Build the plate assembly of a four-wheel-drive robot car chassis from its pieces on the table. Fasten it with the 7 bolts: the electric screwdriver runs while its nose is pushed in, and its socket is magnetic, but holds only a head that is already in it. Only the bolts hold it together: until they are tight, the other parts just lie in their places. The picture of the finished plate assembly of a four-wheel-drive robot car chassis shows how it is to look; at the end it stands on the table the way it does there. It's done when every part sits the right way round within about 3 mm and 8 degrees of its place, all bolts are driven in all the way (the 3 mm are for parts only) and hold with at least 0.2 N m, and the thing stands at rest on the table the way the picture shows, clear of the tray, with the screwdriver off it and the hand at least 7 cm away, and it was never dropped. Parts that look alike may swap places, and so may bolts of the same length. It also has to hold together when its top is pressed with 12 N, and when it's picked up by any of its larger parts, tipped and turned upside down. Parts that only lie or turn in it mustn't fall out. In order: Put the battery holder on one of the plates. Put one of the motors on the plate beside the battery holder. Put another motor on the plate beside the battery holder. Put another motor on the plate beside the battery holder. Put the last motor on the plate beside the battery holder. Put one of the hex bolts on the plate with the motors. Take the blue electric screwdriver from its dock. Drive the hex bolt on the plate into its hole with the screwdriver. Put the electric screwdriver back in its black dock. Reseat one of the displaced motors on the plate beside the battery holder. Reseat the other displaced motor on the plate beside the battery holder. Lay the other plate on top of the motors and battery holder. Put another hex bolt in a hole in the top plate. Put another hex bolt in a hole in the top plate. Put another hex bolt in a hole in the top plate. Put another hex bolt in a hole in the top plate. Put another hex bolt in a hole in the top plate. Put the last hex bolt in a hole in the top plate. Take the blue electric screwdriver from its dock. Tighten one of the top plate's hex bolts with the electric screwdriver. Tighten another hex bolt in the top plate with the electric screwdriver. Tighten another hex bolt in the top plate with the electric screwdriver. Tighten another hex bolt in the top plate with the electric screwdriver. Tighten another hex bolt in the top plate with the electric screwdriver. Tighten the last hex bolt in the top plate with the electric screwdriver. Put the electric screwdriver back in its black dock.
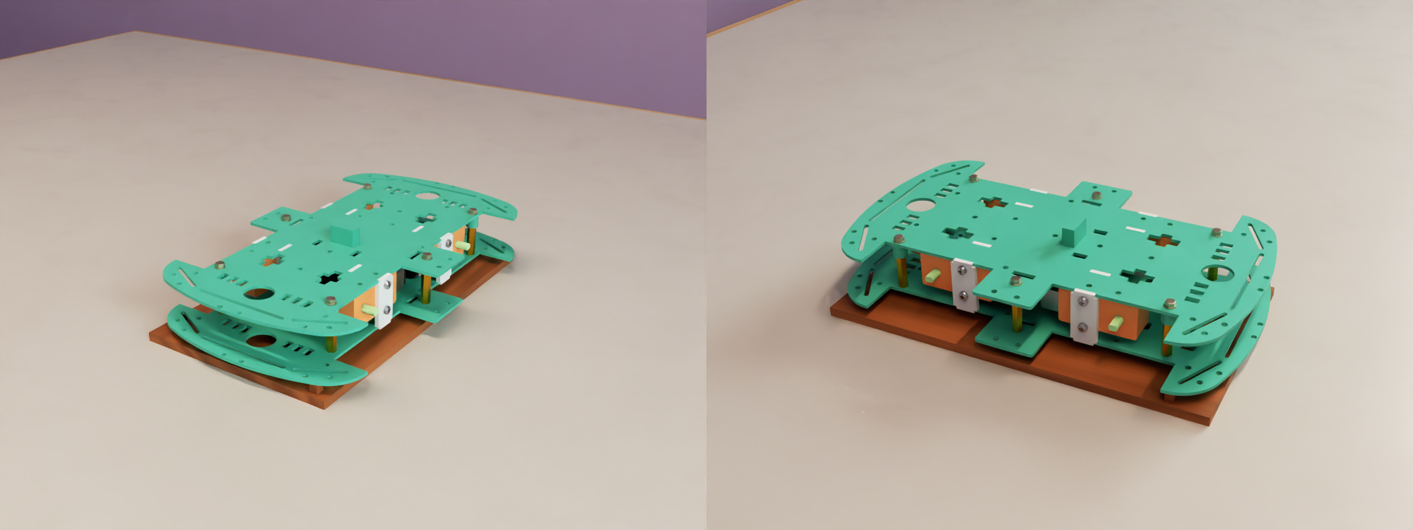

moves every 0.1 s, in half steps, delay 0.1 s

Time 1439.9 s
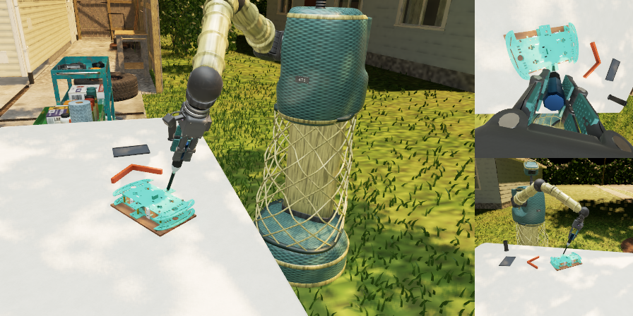C524 R461599484468590530471461587026e489496577

R505474494482500481500
R507474493479500475500
R507480493478500474500
R507486493478500474500
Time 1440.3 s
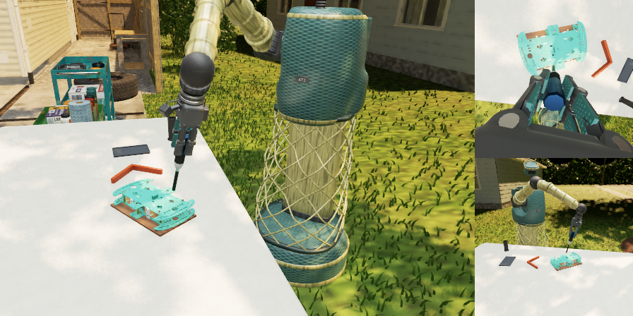C524 R463594483482597517466478591026e479490585

R507490495479500475500e435492541
R506492497482500481500e434502540
R504494498488500486500
R504498498492500490500
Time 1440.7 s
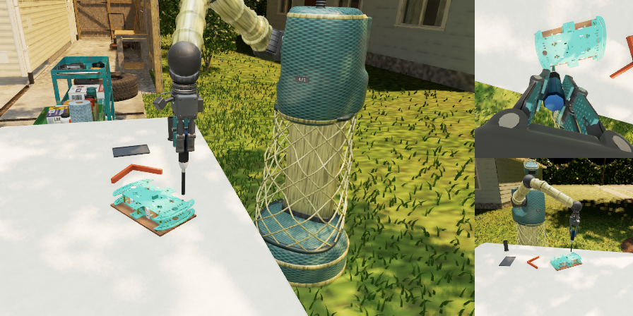C524 R464592482497600503464496593026e467490592

hold
hold
hold
hold
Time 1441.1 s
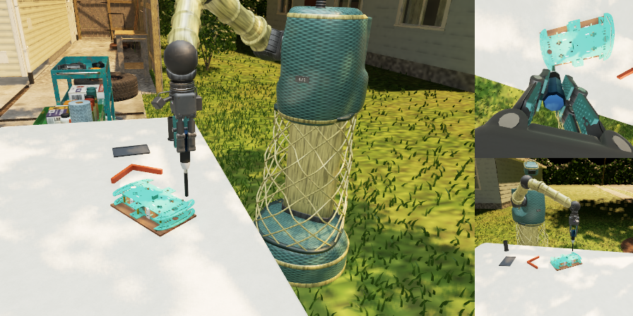C524 R464592481501600501464500593026e465490593

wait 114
R499498501
R494500503
R492504503
R489510501499500501500
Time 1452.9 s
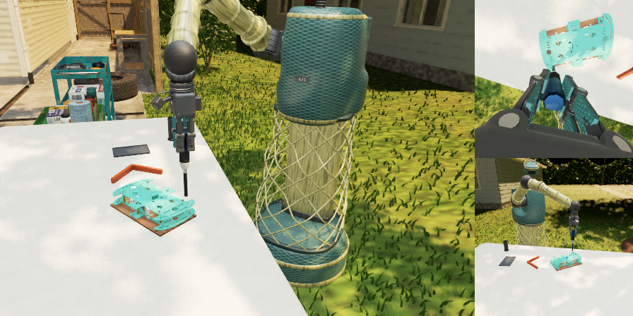C524 R463593482501600501464500593026e465490593

R490510499
R494506500
R497502500
R500500500
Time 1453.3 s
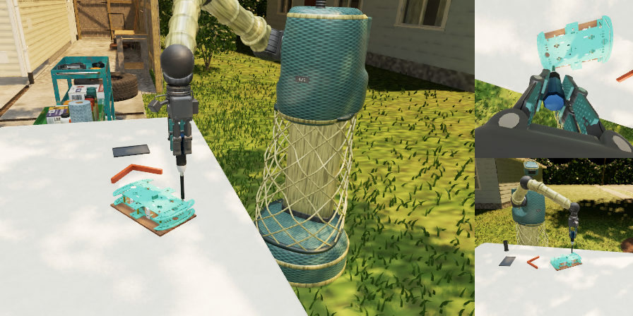C524 R461595482500600500464500593026e464492593

R501500499
R501500499
R500500500
hold
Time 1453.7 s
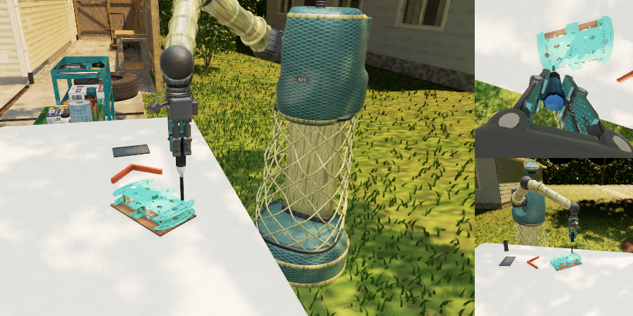C524 R461596481500600500464500593026e464492593

R500502503
R500506503
R501508501
R500510500
